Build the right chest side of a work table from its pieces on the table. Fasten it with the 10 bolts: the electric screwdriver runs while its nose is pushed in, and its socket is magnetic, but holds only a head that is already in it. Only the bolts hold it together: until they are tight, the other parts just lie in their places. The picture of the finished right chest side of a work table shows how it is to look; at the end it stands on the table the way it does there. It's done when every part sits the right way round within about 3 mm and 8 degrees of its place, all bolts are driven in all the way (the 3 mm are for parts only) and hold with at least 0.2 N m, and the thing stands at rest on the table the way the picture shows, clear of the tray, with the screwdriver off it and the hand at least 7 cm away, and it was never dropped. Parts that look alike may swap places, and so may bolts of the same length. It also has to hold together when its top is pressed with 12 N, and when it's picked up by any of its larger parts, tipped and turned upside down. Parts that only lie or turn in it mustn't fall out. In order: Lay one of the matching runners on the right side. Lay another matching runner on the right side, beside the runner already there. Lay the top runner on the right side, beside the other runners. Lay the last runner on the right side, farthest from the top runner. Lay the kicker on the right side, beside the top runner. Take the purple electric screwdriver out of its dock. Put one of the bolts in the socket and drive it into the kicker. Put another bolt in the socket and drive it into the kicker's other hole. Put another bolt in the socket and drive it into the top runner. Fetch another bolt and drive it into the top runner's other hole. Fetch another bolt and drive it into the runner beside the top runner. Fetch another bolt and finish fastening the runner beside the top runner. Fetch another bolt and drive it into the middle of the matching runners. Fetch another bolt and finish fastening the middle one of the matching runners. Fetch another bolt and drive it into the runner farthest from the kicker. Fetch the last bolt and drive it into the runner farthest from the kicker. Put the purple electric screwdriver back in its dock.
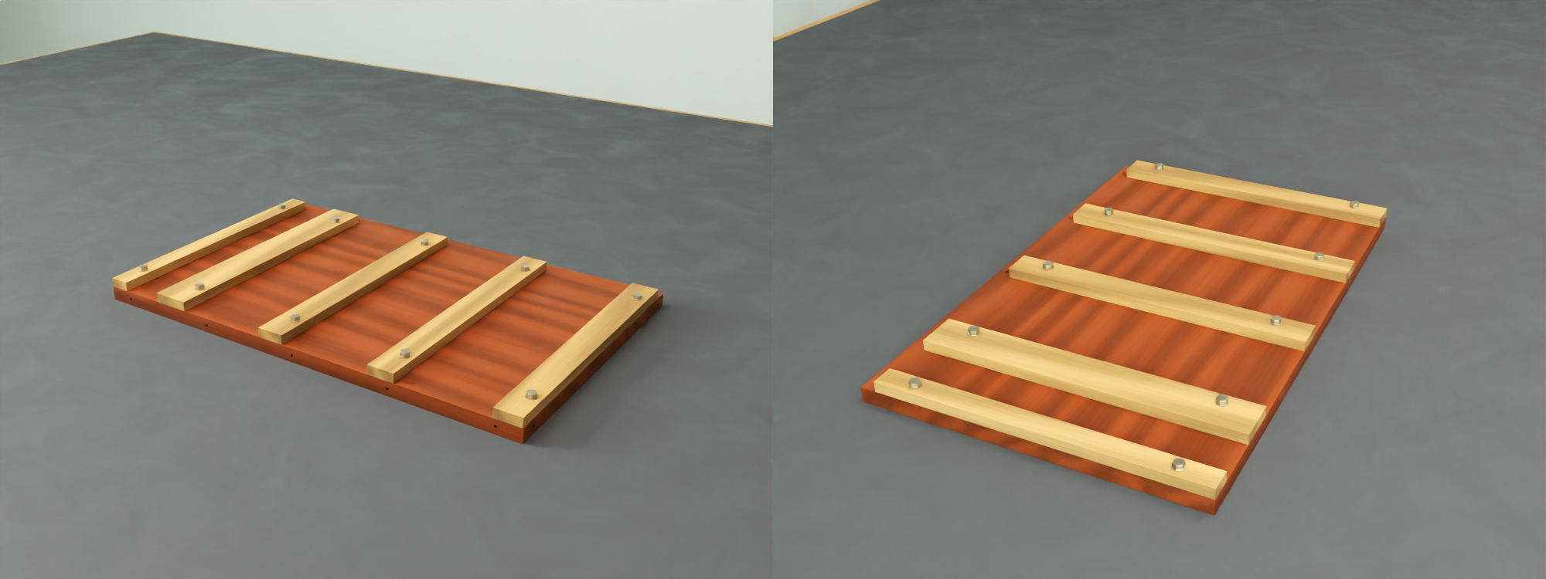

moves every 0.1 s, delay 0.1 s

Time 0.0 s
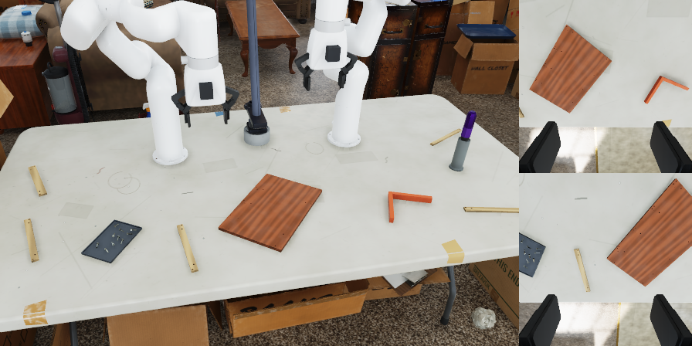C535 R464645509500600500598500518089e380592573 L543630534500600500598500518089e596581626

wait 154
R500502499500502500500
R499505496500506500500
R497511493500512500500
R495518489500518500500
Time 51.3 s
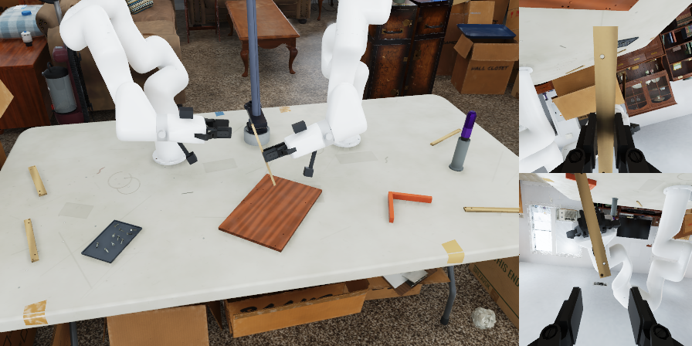C535 R472657522597514517482507598053e378591594 L505677519408536483505468405017e572582604

R449516486517504521500e519491509 L502527484499504467500
R450517485517506521500 L502527485500505467500e476505494
R448519484517507521500 L501525485500506467500
R449520485516508520500 L501525485500506467500
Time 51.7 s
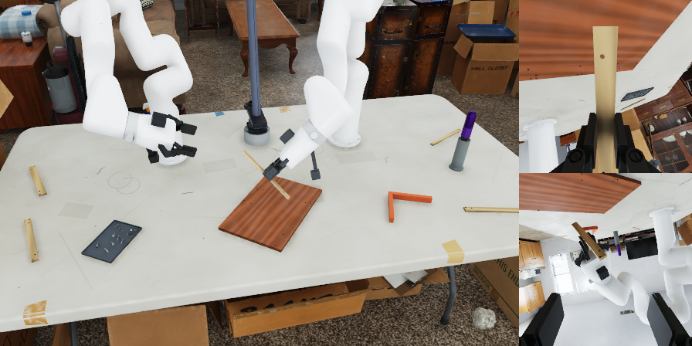C535 R448665515590542516495474596089e389586598 L506690512439578489480471407017e563584602

R449520486515510520500 L501526487502507468500
R450520485515511520500e522492484 L501527491503507469500
R449520484514512521500 L503528492503507469500
R450519484513512520500 L503527495504507472500
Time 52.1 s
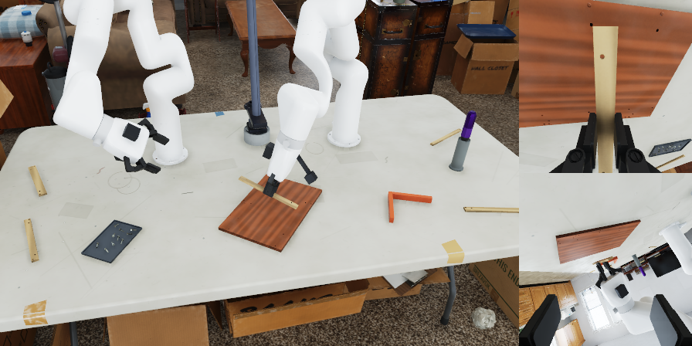C535 R426673509577563513521456587089e399582591 L507701507479598496460488409017e547591597

R450519485513514520500 L503524496504506478500e463526493
R451518486511515520500 L503521498502503488500
R449518486510516520500 L501517499501501495500
R450517484509517518500 L501511499500500499500
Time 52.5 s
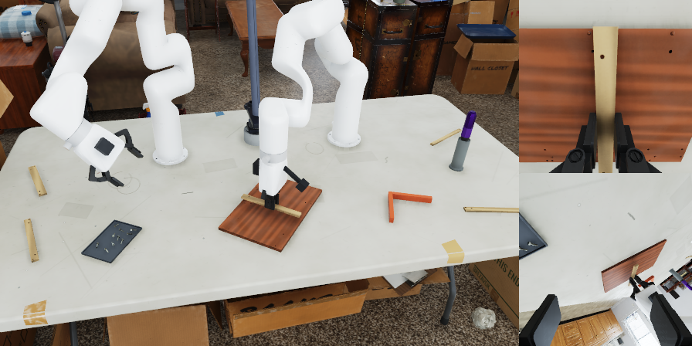C535 R407680504561578511549452573089e408581583 L508709506500600500454500411017e537599595

R450517483508518518500e536508460 L499507501
R450517483506518519500 L500504501
R450518483505518519500
R450518484504519518500
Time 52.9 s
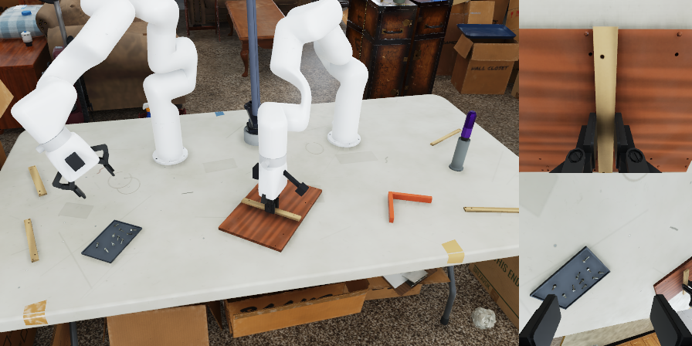C535 R384688497540591507578462549089e422584567 L507712506500600500454500411017e536600594

R451519485503520518500
R449519485502521518500
R451519485500520517500
R457515487499517515500
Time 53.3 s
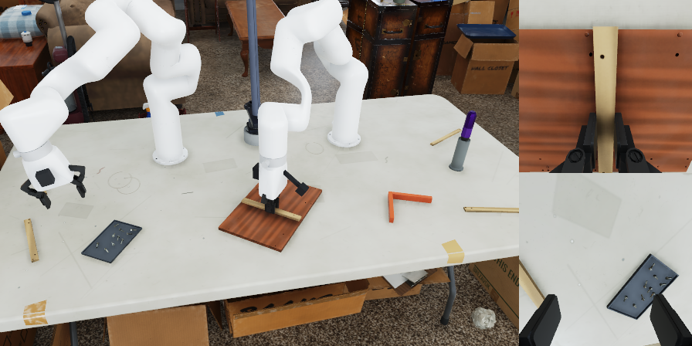C535 R360697490514599503597485518089e429594548 L508712506500600500454500411017e536600594

R465511489498514512500
R477506491498510509500
R484504496499507506500
R494502497499503503500
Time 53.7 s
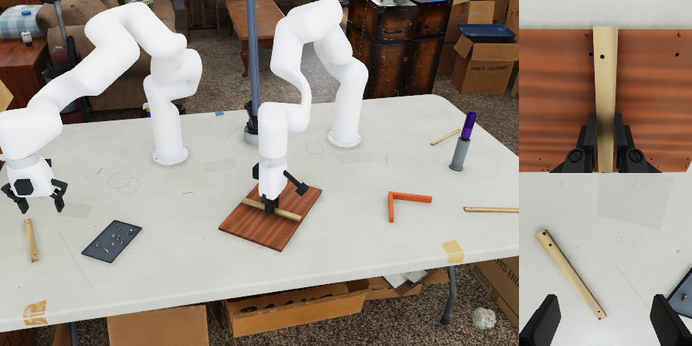C535 R348700486501600501600499502089e429599541 L507712506500600500454500411017e536600594

hold
hold
hold
hold
hold
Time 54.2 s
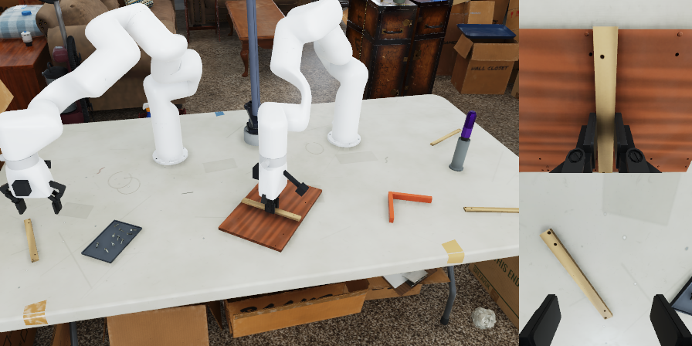C535 R348700486500600500600500501089e430599541 L507712506500600500454500411017e536600594

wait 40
L500501501
L501501502
L501502503
L501502503
L502503504
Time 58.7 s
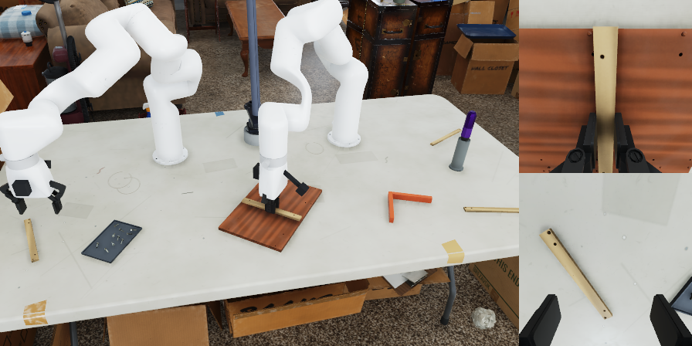C535 R348700486500600500600500501089e430599541 L508713507500600500454500411017e536600595

L502502504499500500500
L501501503
L501501502
L501502501500500499500
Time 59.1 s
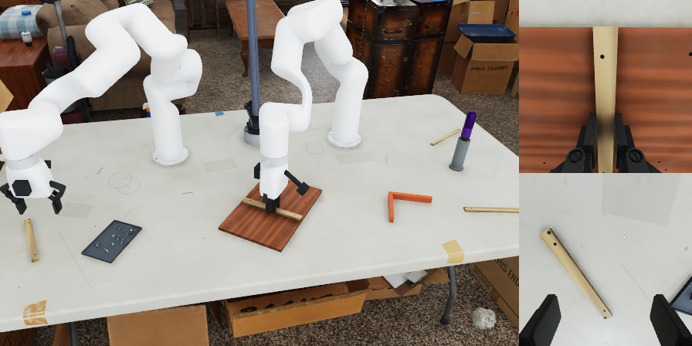C535 R348700486500600500600500501089e430599541 L508713508500600499454499411017e536599596

L500502500
L499502500
L500502500
hold
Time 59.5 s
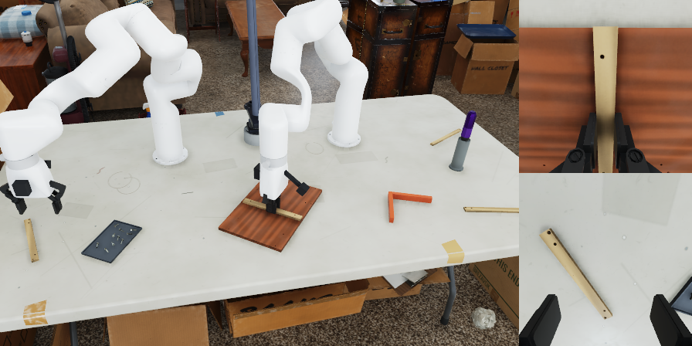C535 R348700486500600500600500501089e430599541 L508714508501600499454500411017e536600596

L501502500
L500503500
L500503500
L500503500
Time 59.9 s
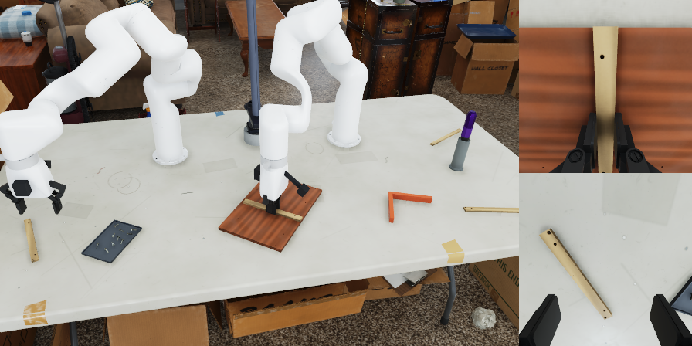C535 R348700486500600500600500501089e430599541 L509715508501600499454500411017e536600595

L500504500
L500500500500500500500
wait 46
L500500500500500500515
L500500500500500500514
hold
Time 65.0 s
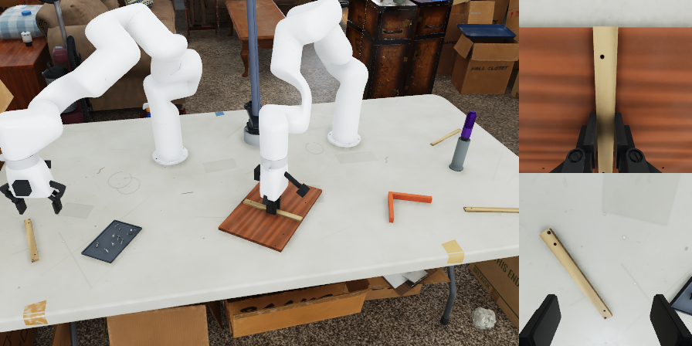C535 R348700486500600500600500501089e430599541 L509715508501600499454500411020e536600595

hold
hold
hold
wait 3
L500496500
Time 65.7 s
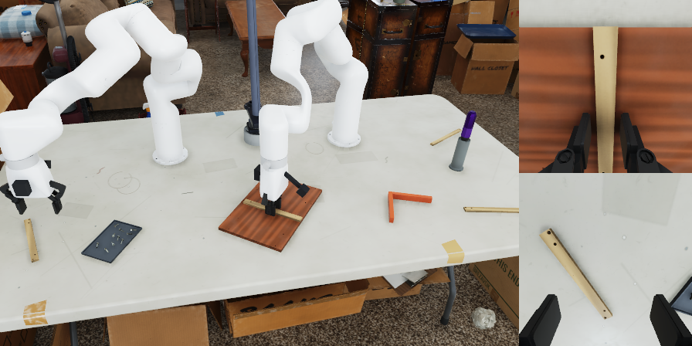C535 R348700486500600500600500501089e430599541 L509715508501600499454500411031e536600595

L500490500
L504481501
L512473504
L525469504
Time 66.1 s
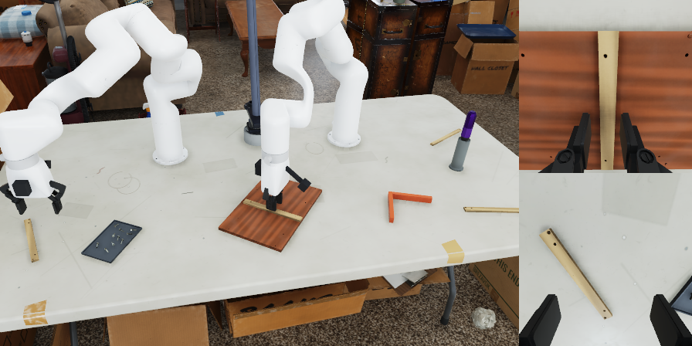C535 R348700486500600500600500501089e430599541 L511707509501600499453499411031e540596598

L537470506
L545473508
L547477508
L548480509501500500500
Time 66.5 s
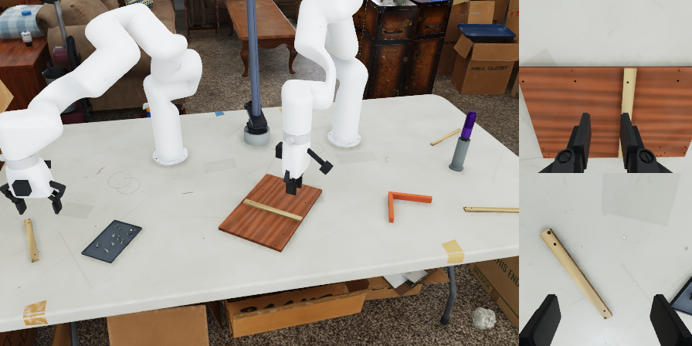C535 R348700486500600500600500501089e430599541 L526697511500600499454499411031e550588602

L549481510
L545484510
L538488509
L528491506
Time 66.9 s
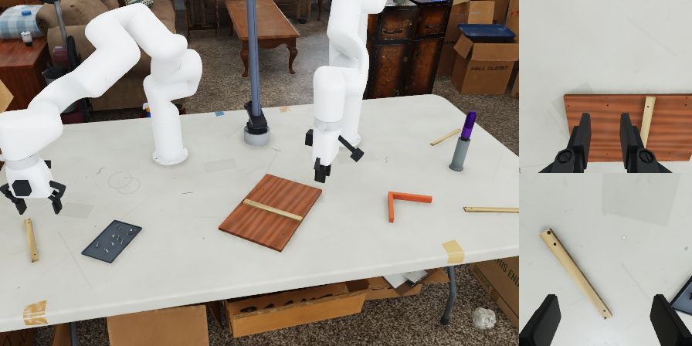C535 R348700486500600500600500501089e430599541 L546689515500600499454499411031e570581607

L521493503
L510496502501500500500
hold
hold
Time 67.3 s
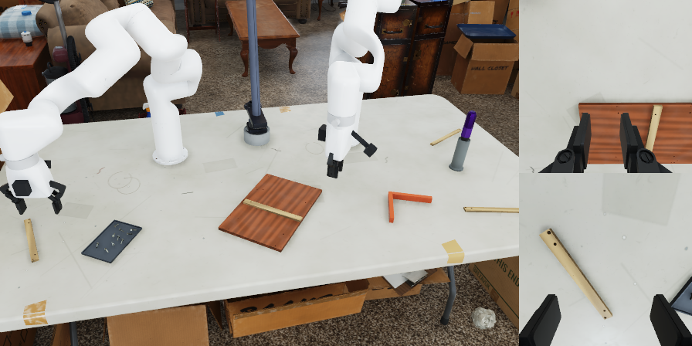C535 R348700486500600500600500501089e430599541 L554687517500600500454500411031e581580609

hold
L500500500
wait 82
R500501497500498500460
R499503491500494500460
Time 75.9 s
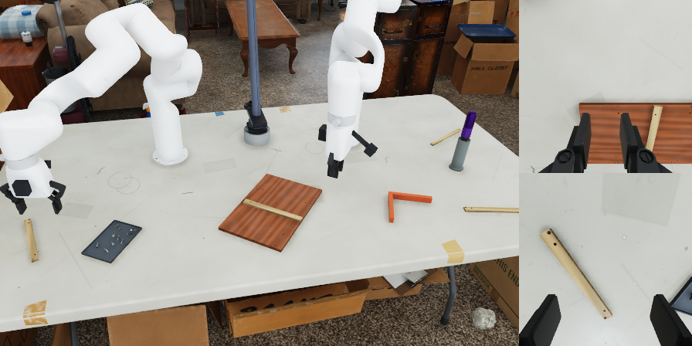C535 R348700486500600500600500501089e430599541 L554687517500600500454500411031e581580609

R497506482500488500460
R495510473500482500460
R495516468500477500460
R496522467500474500466
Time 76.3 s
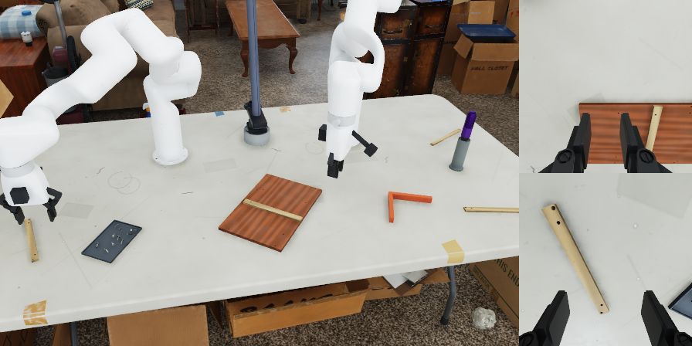C535 R347703479500600500598500518069e426603537 L554687517500600500454500411031e581580609

R496525475499478500500
R497523485499486500500
R497517494499494500500
R500512498499498500500
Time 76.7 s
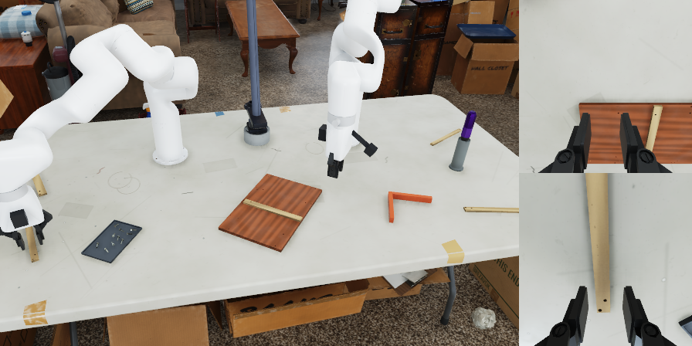C535 R345714468500600501588499548036e420611530 L554687517500600500454500411031e581580609

R500508500
R500506500
R499503500500500500465
hold
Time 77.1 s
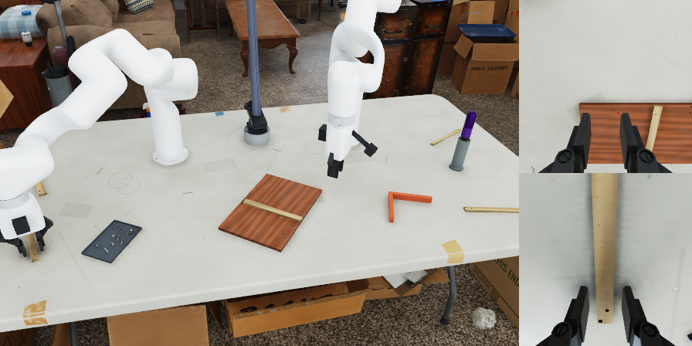C535 R345717468500600500587500548035e419612529 L554687517500600500454500411031e581580609

hold
hold
hold
hold
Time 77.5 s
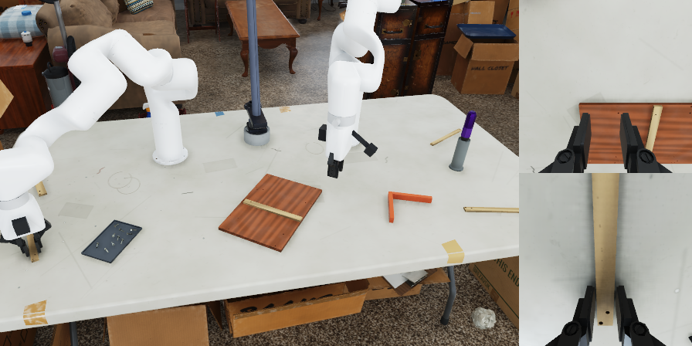C535 R345717468501600500587499549018e419612529 L554687517500600500454500411031e581580609

hold
hold
hold
hold
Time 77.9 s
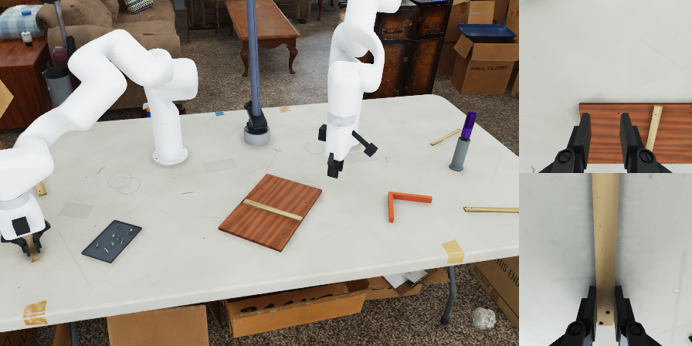C535 R345717468501600500587499549017e419612529 L554687517500600500454500411031e581580609

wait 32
R500496500 L497499499499500502509
R500489500 L492496497499499506500
R505479501500497497500 L484492495498498512500
R514470505501493493500 L475488492496498519500e517501502
R526466508501489489500 L468486491496498525500
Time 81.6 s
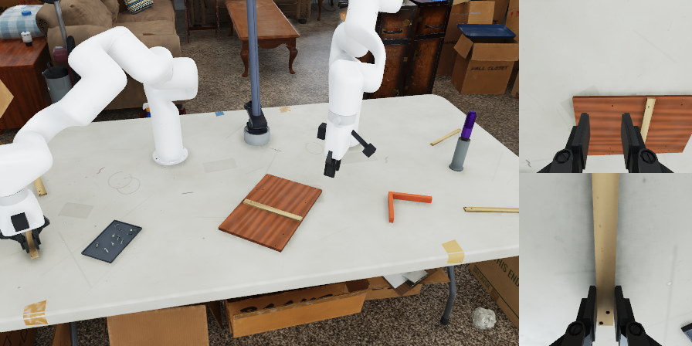C535 R346713468502600500586498550017e419610531 L550685515490600498455494411038e582580609

R538470510502485484500 L463483490496497529500e518502498
R547475513502482481500 L458481489495497532500
R550479515500482480500 L459480488495497532500e529507489
R551480515498483479500 L458480489495497532500
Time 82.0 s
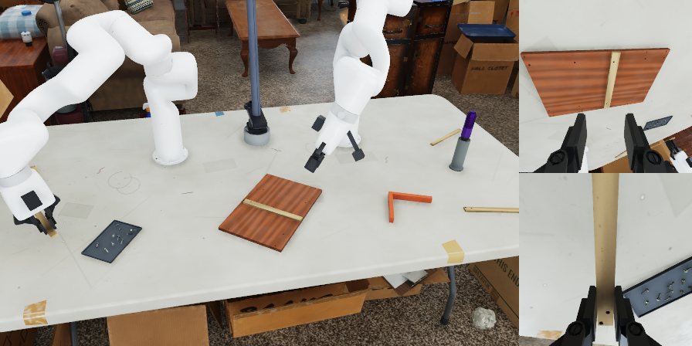C535 R361700472522597504572481567017e418600539 L534678511451587492466472410040e590581608

R553482515497483478500 L458480488496497533500
R552482515496483478500 L457483490497498532500
R552483516495484478500e498491512 L460485490497497531500
R552484516494485478500 L465489493497498526500
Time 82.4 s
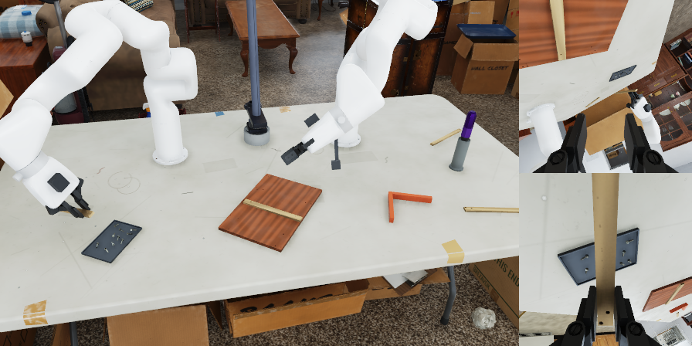C535 R383691478549587508544467583017e416594547 L516669506418555485486456411040e610590596

R553484516493485478500 L473494495498499519500
R552483516492486478500 L479497496499499513500
R553482514490487478500 L485500498
R553482514490489478500 L491501499
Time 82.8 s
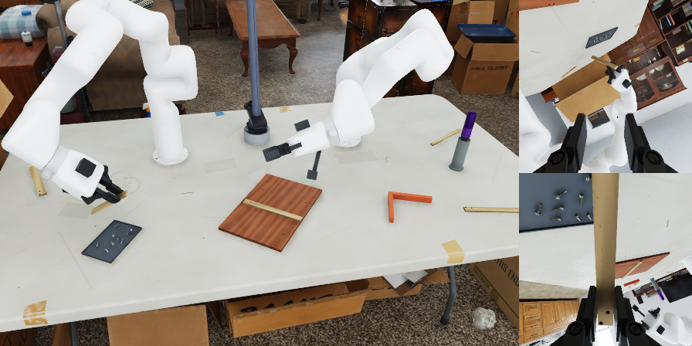C535 R408683486573567514511469594017e415590553 L503666503405527483503452412040e625611579

R552481515489490477500 L496500500
R551482515488491477500
R551484515488492478500 L500500500500500501500
R553483515487493477500 L500500500
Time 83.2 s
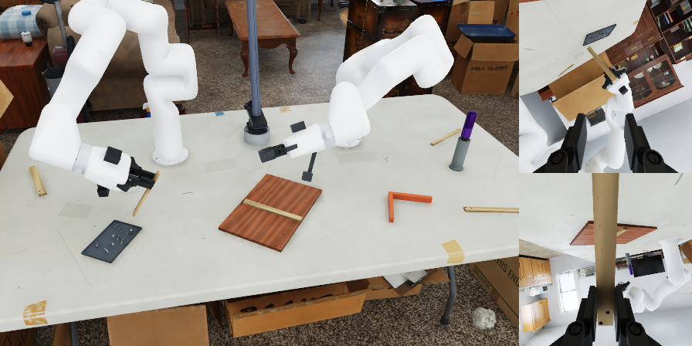C535 R427676491587546516491484598017e415588557 L501666503405527482503452412040e624611579

R550481515487494477500
R550481517486496477500
R549481517486497478500
R549482516486498478500
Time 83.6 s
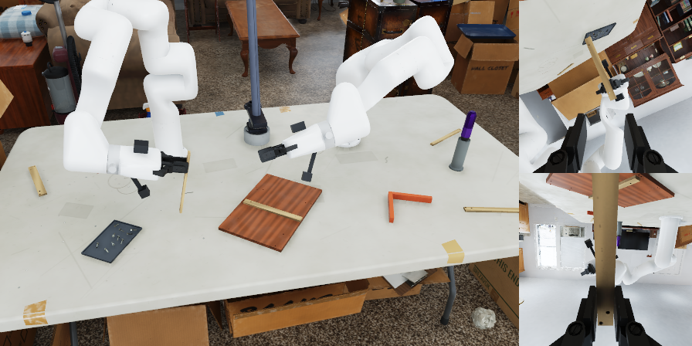C535 R450668498597518518480509598017e416586559 L501666503405526483503452412040e625612578

R549482515486500477500
R547483515487501478500
R540486514489502481500
R532489511491503485500
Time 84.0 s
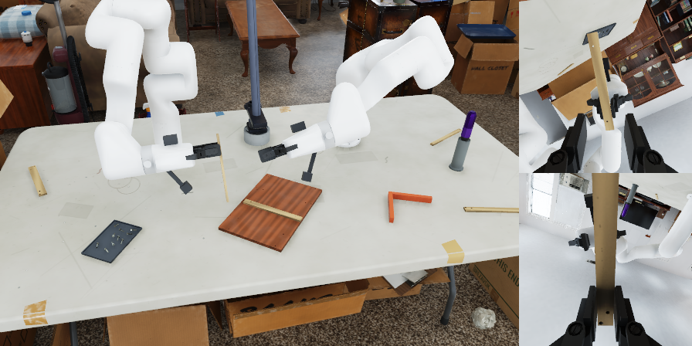C535 R473659505597487519488538591017e420587559 L501666503405526483503452412040e625612578

R523493508494502490500
R514496505496501493500
R508497503498501496500
R505498502499501498500
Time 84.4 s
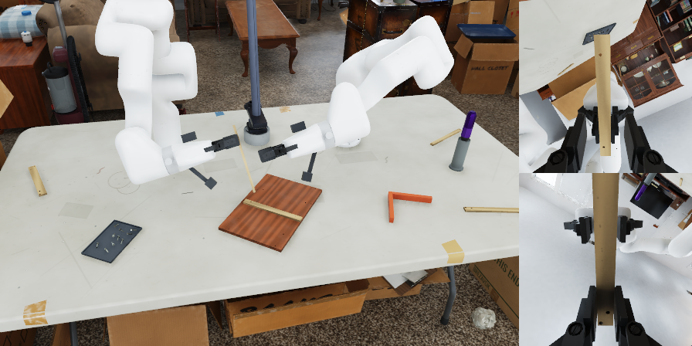C535 R482657508595475518496547588017e422587558 L501666503405526483503452412040e625612578

R503499501499500499500
hold
hold
hold
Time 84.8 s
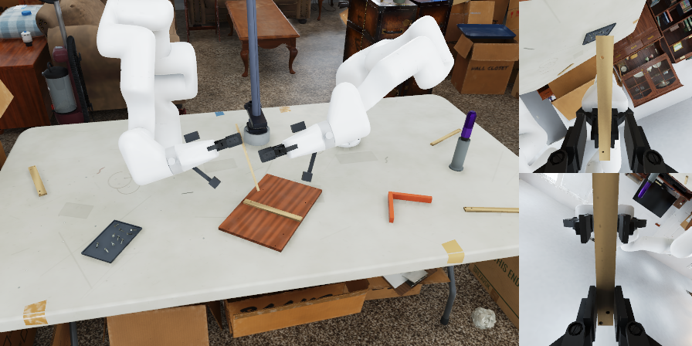C535 R483656508595474518497548587017e422587558 L501666503405526483503452412040e625612578

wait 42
L498501500500500500490
L494501500
L490502500
L488502499
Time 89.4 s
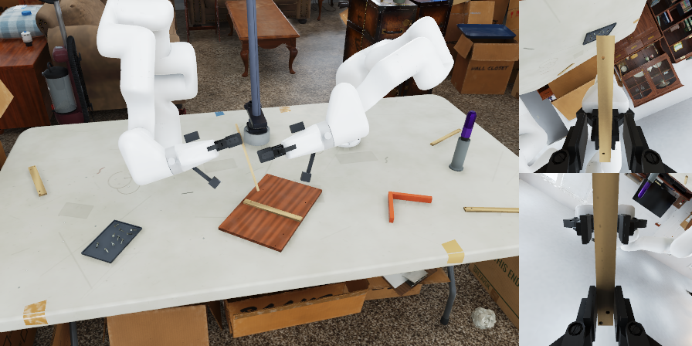C535 R483656508595474518497548587017e422587558 L500666503405526483503452412034e624613577

L487502499
L489501498
L492500498
L494500499
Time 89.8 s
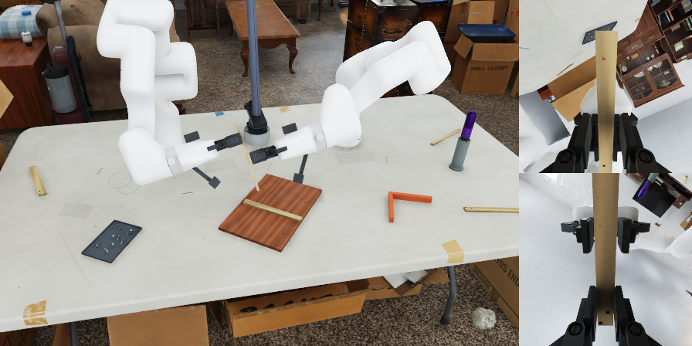C535 R483656508595474518497548587017e422587558 L495667503405526483503452412030e622615573

L497500500
L498500500
hold
L499500500
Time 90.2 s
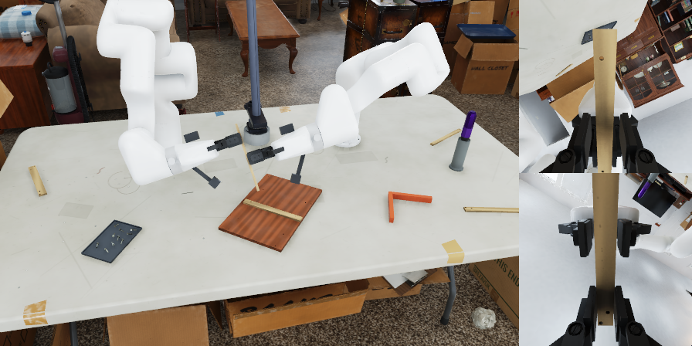C535 R483656508595474518497548587017e422587558 L493667502405526482503452412030e621615572

L500500500500500500470
hold
hold
hold
